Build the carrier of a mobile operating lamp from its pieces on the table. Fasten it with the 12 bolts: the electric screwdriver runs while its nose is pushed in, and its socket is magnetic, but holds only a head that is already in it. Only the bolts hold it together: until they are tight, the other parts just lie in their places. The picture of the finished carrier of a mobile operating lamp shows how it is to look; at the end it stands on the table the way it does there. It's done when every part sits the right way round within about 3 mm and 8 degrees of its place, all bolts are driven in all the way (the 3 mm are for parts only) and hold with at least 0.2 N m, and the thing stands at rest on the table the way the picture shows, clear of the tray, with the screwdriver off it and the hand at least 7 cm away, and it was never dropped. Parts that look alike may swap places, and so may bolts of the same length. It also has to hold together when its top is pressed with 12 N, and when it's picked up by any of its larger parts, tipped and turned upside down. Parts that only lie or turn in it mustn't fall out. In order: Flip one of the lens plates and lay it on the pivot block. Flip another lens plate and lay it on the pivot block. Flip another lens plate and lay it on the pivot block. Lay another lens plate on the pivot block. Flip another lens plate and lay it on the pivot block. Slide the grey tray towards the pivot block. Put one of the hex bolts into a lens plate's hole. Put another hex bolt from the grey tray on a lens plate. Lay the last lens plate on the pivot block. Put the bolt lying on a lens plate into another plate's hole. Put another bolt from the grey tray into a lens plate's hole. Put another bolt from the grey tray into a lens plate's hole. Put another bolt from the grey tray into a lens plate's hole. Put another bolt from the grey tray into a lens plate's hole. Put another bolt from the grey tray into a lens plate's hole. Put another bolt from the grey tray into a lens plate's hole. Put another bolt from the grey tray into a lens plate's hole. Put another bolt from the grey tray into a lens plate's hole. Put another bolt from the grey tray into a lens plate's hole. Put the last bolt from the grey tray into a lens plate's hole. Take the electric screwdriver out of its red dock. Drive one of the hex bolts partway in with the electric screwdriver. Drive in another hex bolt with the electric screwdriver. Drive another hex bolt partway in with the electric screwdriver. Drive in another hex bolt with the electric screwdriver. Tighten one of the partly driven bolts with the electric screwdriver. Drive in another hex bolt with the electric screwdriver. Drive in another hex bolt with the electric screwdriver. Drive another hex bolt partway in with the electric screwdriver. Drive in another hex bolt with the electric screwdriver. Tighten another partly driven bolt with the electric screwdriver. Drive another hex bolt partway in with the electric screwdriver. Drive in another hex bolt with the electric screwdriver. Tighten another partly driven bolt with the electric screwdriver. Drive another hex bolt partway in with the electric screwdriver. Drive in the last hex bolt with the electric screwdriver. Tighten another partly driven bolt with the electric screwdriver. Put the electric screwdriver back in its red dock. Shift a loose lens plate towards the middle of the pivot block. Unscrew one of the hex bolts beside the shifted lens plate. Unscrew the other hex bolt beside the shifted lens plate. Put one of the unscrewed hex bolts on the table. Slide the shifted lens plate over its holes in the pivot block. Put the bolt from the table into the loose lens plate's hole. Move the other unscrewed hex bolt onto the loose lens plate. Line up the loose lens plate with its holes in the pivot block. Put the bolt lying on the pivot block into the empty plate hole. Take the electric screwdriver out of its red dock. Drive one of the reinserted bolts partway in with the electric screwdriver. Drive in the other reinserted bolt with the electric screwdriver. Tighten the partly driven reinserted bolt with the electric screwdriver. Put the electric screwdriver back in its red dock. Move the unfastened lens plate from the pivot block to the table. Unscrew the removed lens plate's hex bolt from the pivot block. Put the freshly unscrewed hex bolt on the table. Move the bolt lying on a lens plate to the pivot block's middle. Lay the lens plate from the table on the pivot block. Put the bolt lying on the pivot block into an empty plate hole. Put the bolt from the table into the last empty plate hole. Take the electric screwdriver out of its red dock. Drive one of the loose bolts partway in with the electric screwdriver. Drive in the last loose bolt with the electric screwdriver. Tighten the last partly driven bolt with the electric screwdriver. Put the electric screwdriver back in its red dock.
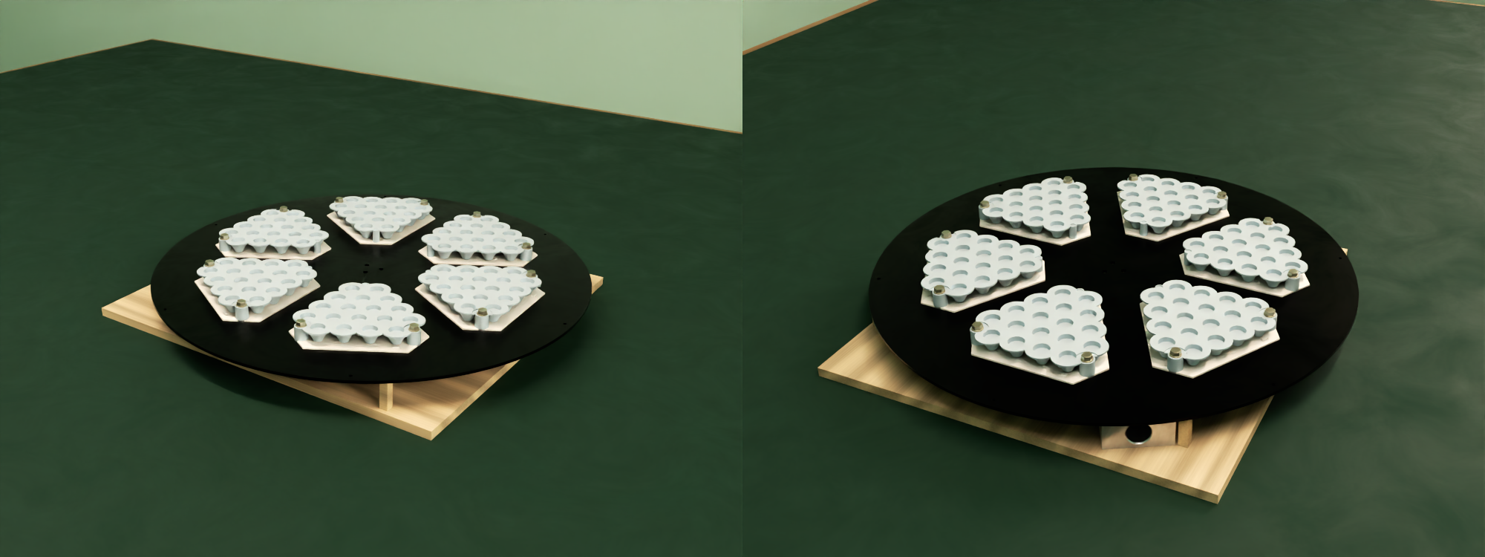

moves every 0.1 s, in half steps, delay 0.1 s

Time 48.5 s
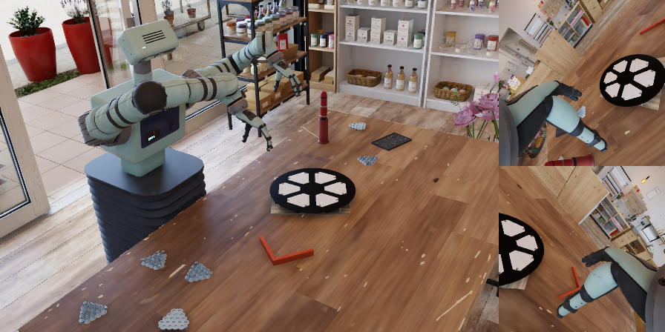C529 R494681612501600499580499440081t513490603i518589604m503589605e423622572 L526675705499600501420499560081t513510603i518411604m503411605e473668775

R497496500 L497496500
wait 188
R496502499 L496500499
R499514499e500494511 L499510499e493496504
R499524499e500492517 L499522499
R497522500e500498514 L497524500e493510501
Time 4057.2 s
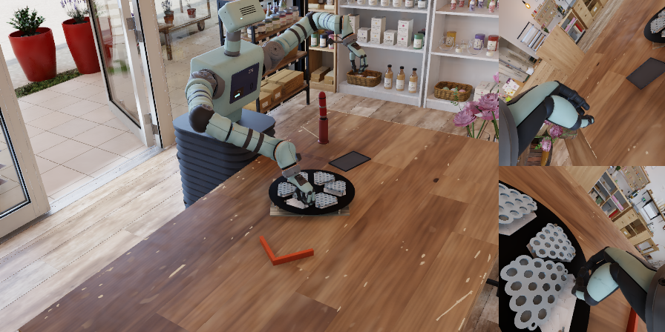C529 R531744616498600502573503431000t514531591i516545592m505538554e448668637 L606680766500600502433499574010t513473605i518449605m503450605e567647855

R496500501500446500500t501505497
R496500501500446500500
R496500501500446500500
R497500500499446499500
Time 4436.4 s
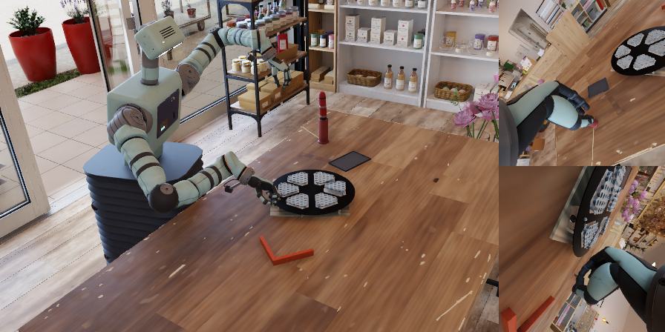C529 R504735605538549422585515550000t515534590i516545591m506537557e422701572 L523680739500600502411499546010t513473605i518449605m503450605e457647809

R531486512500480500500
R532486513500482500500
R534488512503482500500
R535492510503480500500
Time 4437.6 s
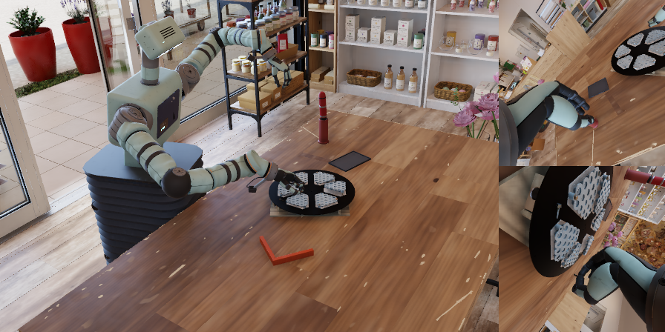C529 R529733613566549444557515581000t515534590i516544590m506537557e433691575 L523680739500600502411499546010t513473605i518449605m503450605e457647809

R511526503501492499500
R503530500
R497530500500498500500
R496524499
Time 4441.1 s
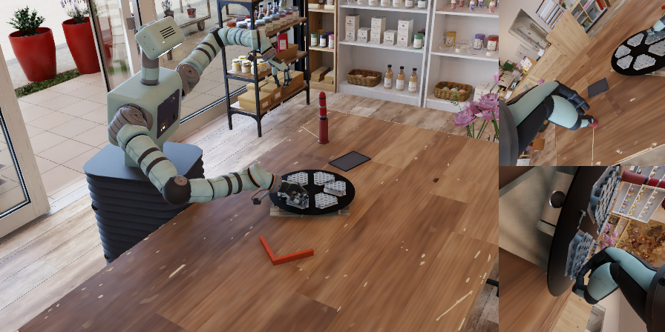C529 R530744614568552449557506582000t515534590i516544591m506537557e431700578 L523680739500600501411499546010t513473605i518449605m503450605e457647809

hold
hold
hold
hold
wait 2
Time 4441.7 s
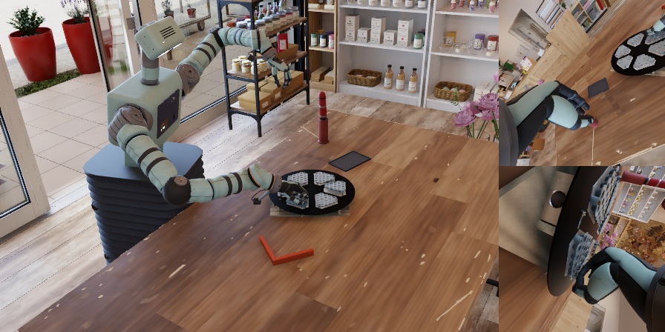C529 R530744614568552449557506582000t515534590i516544591m506537557e431700578 L523680739500600501411499546010t513473605i518449605m503450605e457647809

hold
hold
hold
hold
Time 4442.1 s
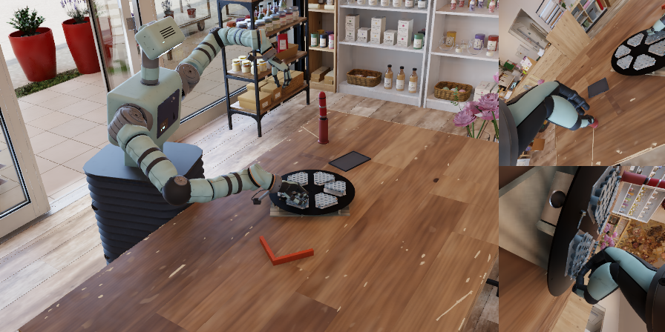C529 R531744614568552449557506582000t515534590i516544591m506537557e431700578 L523680739500600501411499546010t513473605i518449605m503450605e457647809

hold
hold
hold
hold
hold
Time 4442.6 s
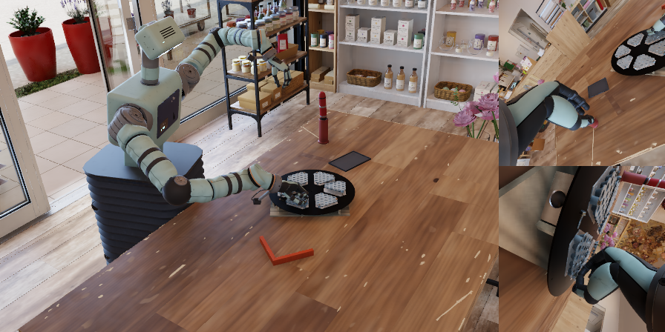C529 R531744614568552449557506582000t515534590i516544591m506537557e431700578 L523680739500600501411499546010t513473605i518449605m503450605e457647809

hold
hold
hold
hold
hold
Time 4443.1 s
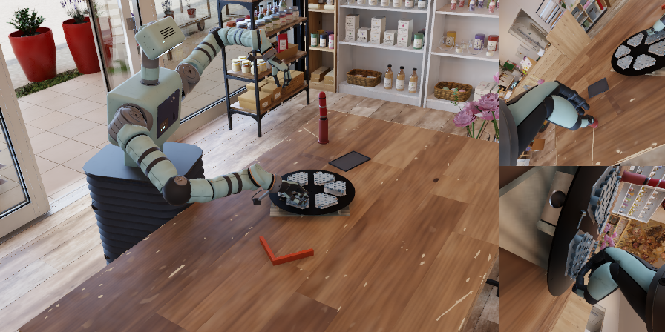C529 R531744614568552449557506582000t515534590i516544591m506537557e431700578 L523680739500600501411499546010t513473605i518449605m503450605e457647809

hold
hold
hold
hold
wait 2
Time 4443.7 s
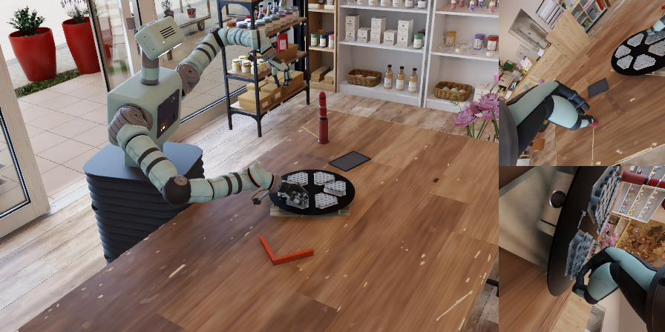C529 R530744614568552449557506582000t515534590i516544591m506537557e431700578 L523680739500600501411499546010t513473605i518449605m503450605e457647809

hold
hold
hold
hold
hold
hold
hold
hold
hold
hold
hold
hold
hold
hold
hold
hold
hold
hold
hold
hold
hold
hold
hold
hold
hold
hold
hold
hold
hold
R497498500
R496498499
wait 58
R499498499
R500498497
hold
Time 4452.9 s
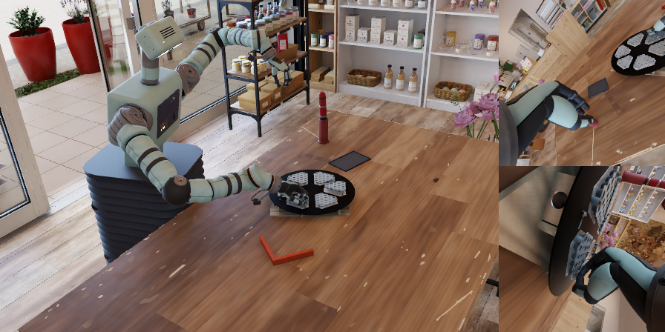C529 R530744614568552449557506582000t515534590i516544591m506537557e430700578 L523680739500600501411499546010t513473605i518449605m503450605e457647809

R500498500i500499500
R501498499t500501499
R501498499
Rt500502500
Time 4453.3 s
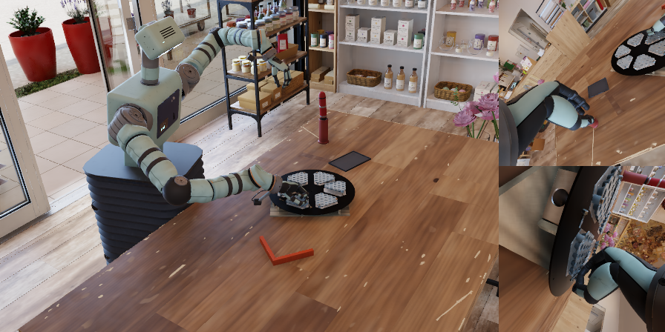C529 R531744614568552449557506582000t515534590i516543591m506537557e431700578 L523680739500600501411499546010t513473605i518449605m503450605e457647809

hold
hold
Rt500502499i500499500
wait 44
R496494499t500500499i500501500m500500501
R494488500t500499500i500502500m500499503
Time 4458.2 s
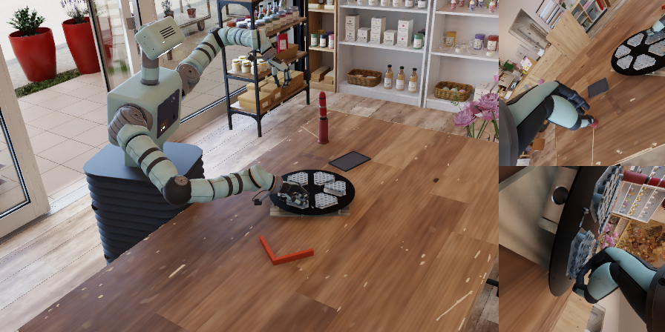C529 R531744614568552449557506582000t515535590i516543591m506537557e431700578 L523680739500600501411499546010t513473605i518449605m503450605e457647809

R493476504501502501500t500492500i499509500m500500505
R490466507503504503500t500491501i499509501
R490464507508508506500t500493500
R491470503514514509500
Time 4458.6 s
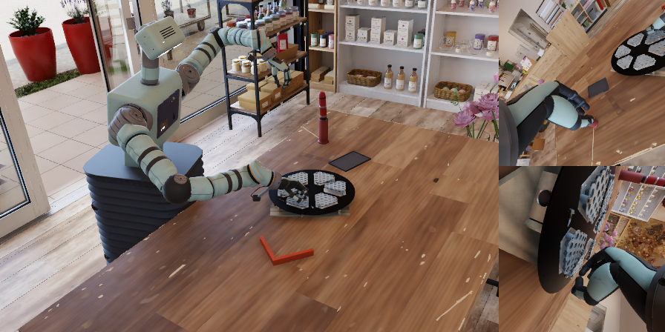C529 R530739615566554448559505581003t515528591i515551592m506537562e431697577 L523680739500600501411499546010t513473605i518449605m503450605e457647809

R496480499518520513500
R497488497521522516500
R497490497522524517500
R497490497522524517500
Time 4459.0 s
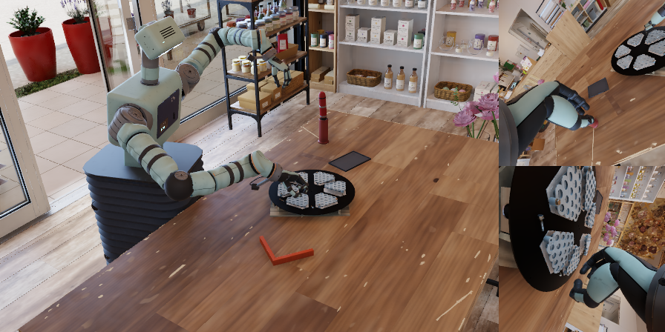C529 R529736615552568448570501571006t515526590i515552592m506537562e434695578 L523680739500600502411499546010t513473605i518449605m503450605e457647809

R499492496522524517500
R500492494522524517500
R500492494522524517500
R499492496521522516500
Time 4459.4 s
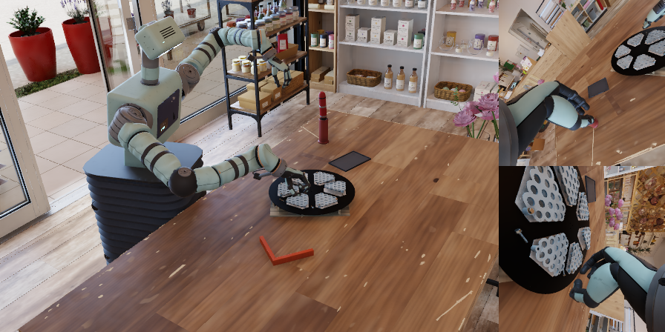C529 R528735614532582453582500557006t515526590i515552592m506537562e437693580 L523680739500600502411499546010t513473605i518449605m503450605e457647809

R497492494521522516500
R497492494522524514500
R497494494525524512500
R496498493525522509500
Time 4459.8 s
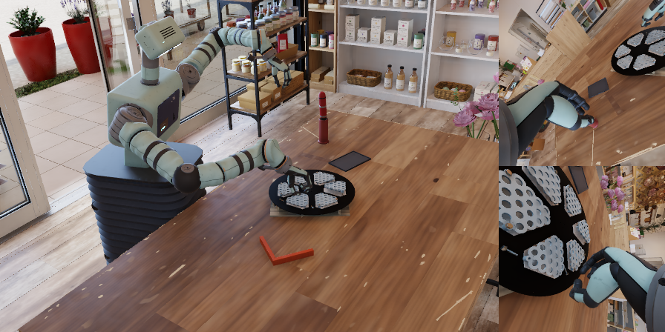C529 R528734614514592464591502541006t515526590i515552592m506537562e439692581 L523680739500600501411499546010t513473605i518449605m503450605e457647809

R496500493527522505500
R496502493528524503500
R496502493528524503500
R496502493527524502500
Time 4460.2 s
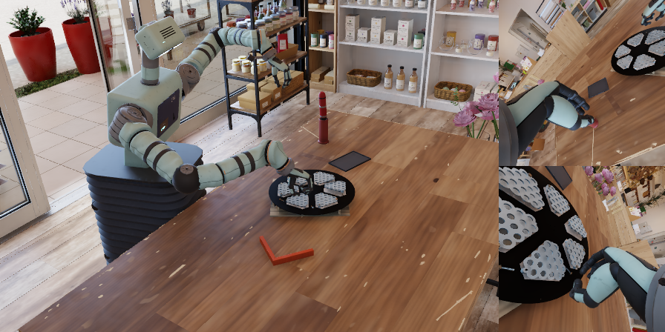C529 R528735613505598483597499524006t515526590i515552592m506537562e438693581 L523680739500600501411499546010t513473605i518449605m503450605e457647809

R497502491527524502500
R497502491527524502500
R497502491528522503500
R496502493528522503500
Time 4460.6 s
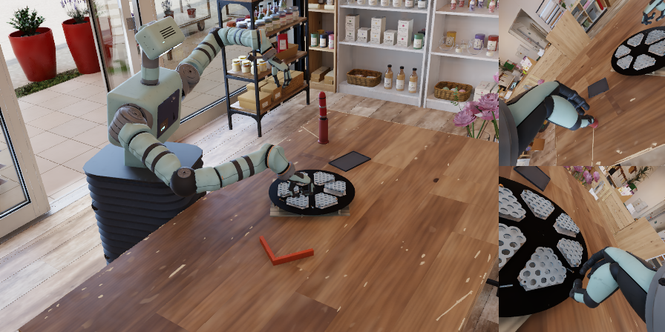C529 R528735612502600504600498506006t515526590i515552592m506537562e436695580 L523680739500600501411499546010t513473605i518449605m503450605e457647809

R494504491525522503500
R494504491524522502500
R494502494518516502500
R497500497511510500500e499498499
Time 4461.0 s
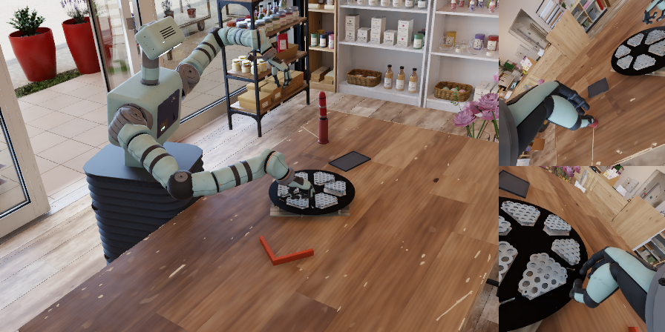C529 R527737611502597523599501489006t515526590i515552592m506537562e434697579 L523680739500600501411499546010t513473605i518449605m503450605e457647809

R499498499506506500500
hold
hold
hold
hold
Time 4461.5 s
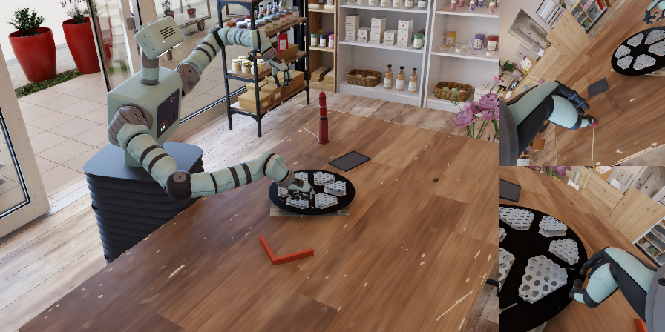C529 R527737611502596526599502486006t515526590i515552592m506537562e434696578 L523680739500600502411499546010t513473605i518449605m503450605e457647809

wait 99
R499496501499498499500
R504496504494498500500
R513494507489496500500
R521490510482494498500
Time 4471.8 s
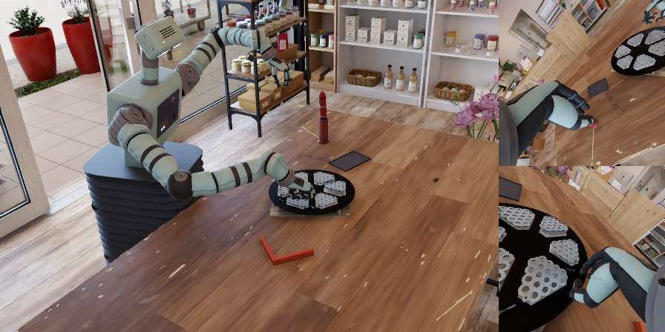C529 R529736612502598522599501488006t515526590i515552592m506537562e436696580 L523680739500600502411499546010t513473605i518449605m503450605e457647809

R525486512476492498500
R527484513475492500500
R522486514479492498500
R514490511484494498500
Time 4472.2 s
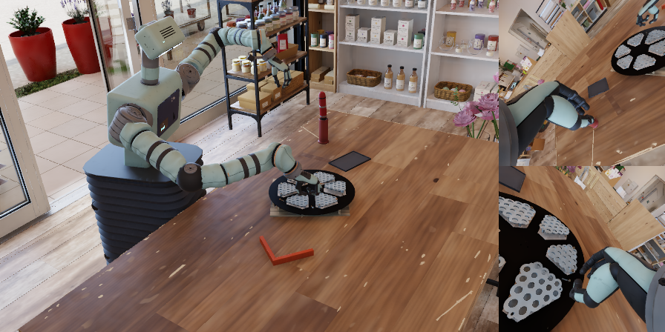C529 R535734614502600505600499494006t515526590i515552592m506537562e443693585 L523680739500600502411499546010t513473605i518449605m503450605e457647809

R507494504490498498500
R500494500
R497496500
hold
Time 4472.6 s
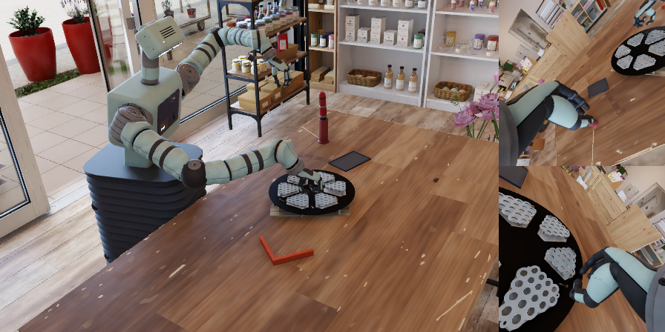C529 R536734615502600500600498495006t515526590i515552592m506537562e444692587 L523680739500600501411499546010t513473605i518449605m503450605e457647809

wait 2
Ri500501500
Rt500496505i498506506
Rt500485513i498518513
Rt501472514i498529512
Rt499470508i500526506
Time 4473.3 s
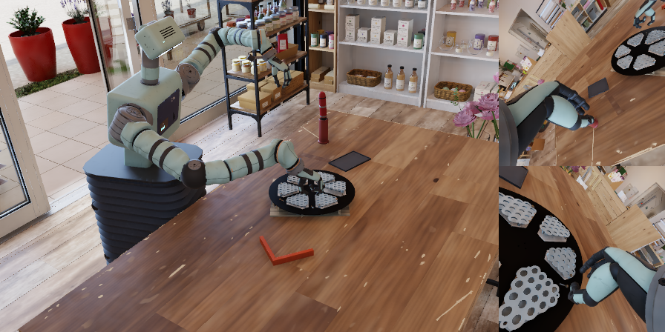C529 R536734615502600501600498495028t515513602i513570605m506537562e444692587 L523680739500600501411499546010t513473605i518449605m503450605e457647809

Rt498477501i500519499
hold
Ri500504499
hold
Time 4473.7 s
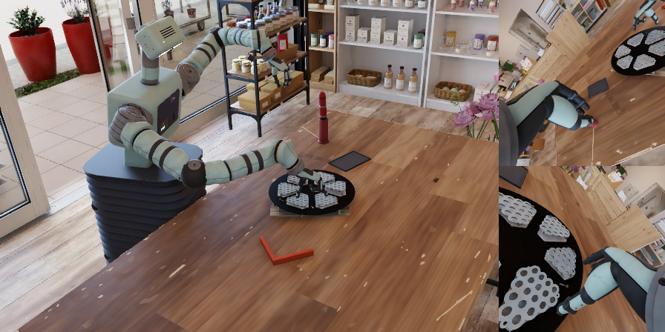C529 R536734615502600501600498495060t513490603i513589604m506537562e444692587 L523680739500600501411499546010t513473605i518449605m503450605e457647809

hold
Rt500508501i500492501
Rt500514501i500488501
Rt500516501i500489501
Rt500513500i500489500
Rt500513500i500487500
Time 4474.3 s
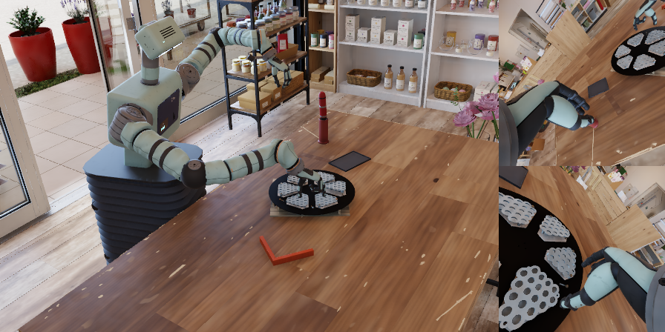C529 R536734615502600501600498495041t513504604i513577605m506537562e444692587 L523680739500600501411499546010t513473605i518449605m503450605e457647809

Rt500514500i500487500
Rt500512500i500488500
Rt500509500i500488500
Rt500508500i500488500
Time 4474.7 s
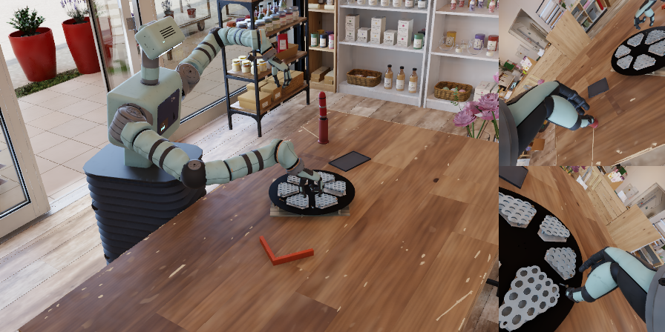C529 R536734615502600501600498495018t513518604i513562605m506537562e444692587 L523680739500600501411499546010t513473605i518449605m503450605e457647809

Rt500509500i501488500
Rt499509500i500495500
Rt499503500i500495500
Rt500502500i500499500
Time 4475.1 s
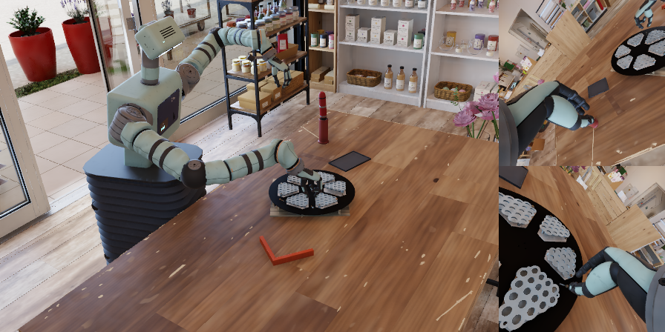C529 R536734615502600501600498495003t513528605i513551605m506537562e444692587 L523680739500600501411499546010t513473605i518449605m503450605e457647809

Rt501509497i502489497m500499499
Rt503520492i504480491m500500497
Rt503524489i505476488
Rt502517492i503484491m500500497
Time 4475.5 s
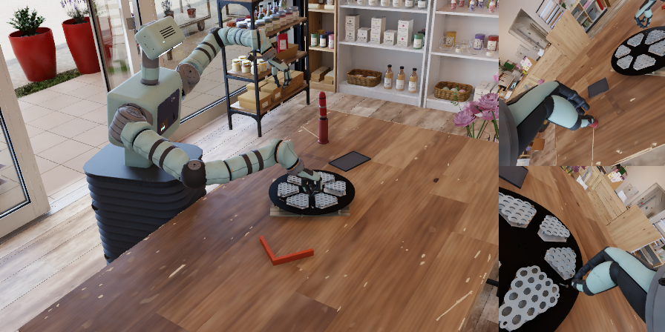C529 R536734615502600501600498495000t513535603i514542603m506537561e444692587 L523680739500600501411499546010t513473605i518449605m503450605e457647809

Rt502514494i503486493m500500497
Rt502512495i502488494
Rt501495502i499506502m500500504
hold
R497504500t500496502i498506502
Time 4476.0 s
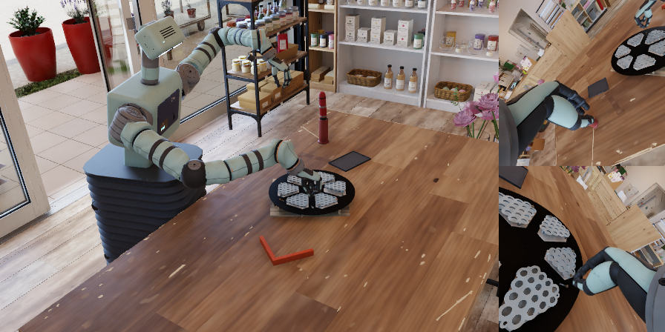C529 R536734615502600501600498495000t513533604i515545604m506537561e444692587 L523680739500600501411499546010t513473605i518449605m503450605e457647809

R497510497
R497516497
R497518497
R499516499
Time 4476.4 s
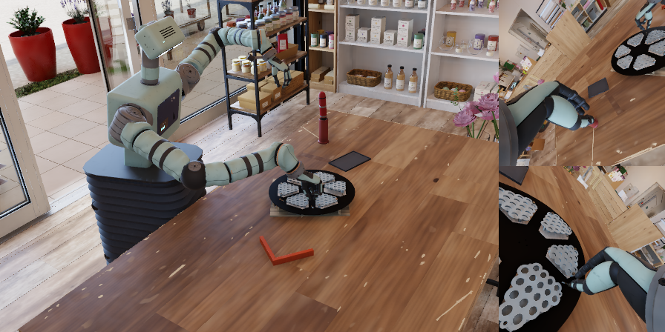C529 R536738615502600501600498495000t513531605i514548605m506537562e444694587 L523680739500600501411499546010t513473605i518449605m503450605e457647809

R497510500
R497502500
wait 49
R497498500
R496500499
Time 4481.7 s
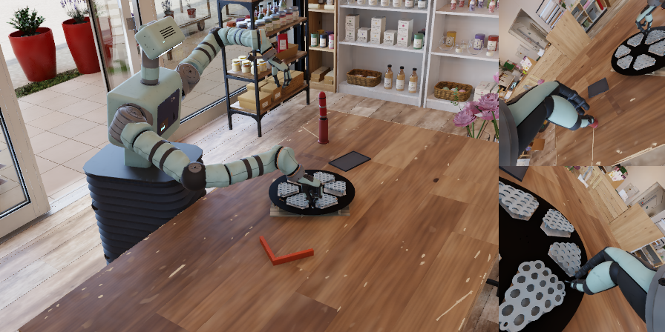C529 R536740615502600501600498495000t513531605i514548605m506537562e444695588 L523680739500600501411499546010t513473605i518449605m503450605e457647809

R494504500
R494506503
R494506503
R496506501
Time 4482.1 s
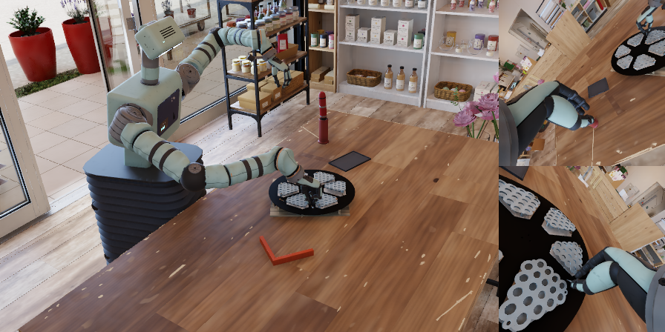C529 R536741615502600501600498495000t513531605i514548605m506537562e443696588 L523680739500600501411499546010t513473605i518449605m503450605e457647809

R497504500
R497504500
R497504500
R499502499
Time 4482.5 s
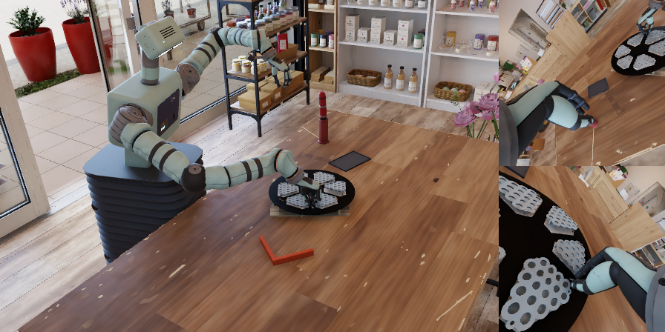C529 R536743615502600500600498495000t513531605i514548605m506537562e443696588 L523680739500600501411499546010t513473605i518449605m503450605e457647809

R499502499
R497502500
R496502499
R499496499
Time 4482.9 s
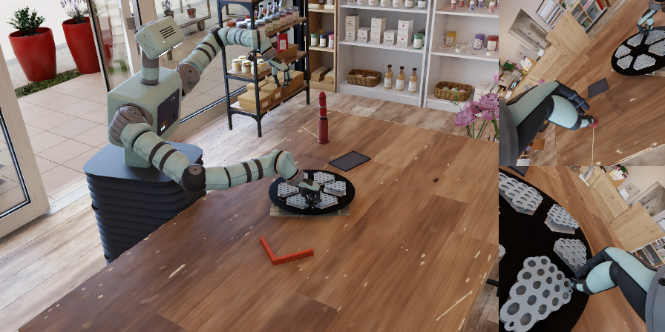C529 R536744615502600501600498495000t512531605i514548605m506537562e443697588 L523680739500600501411499546010t513473605i518449605m503450605e457647809

R499496499
hold
hold
hold
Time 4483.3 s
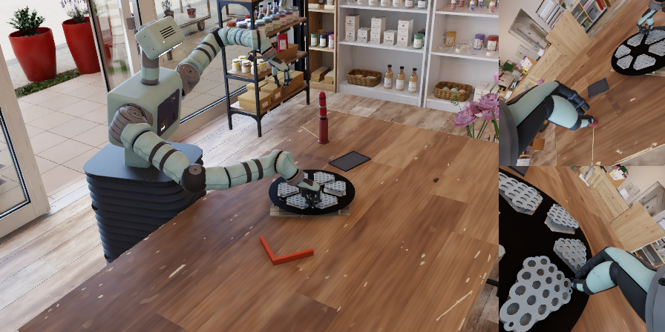C529 R536744615502600501600498495000t513531605i514548605m506537562e443697589 L523680739499600501411499546010t513473605i518449605m503450605e457647809

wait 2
Rt500501500i500499500
Rt500506500i500495500
R497496500
Rt500504500i500495500
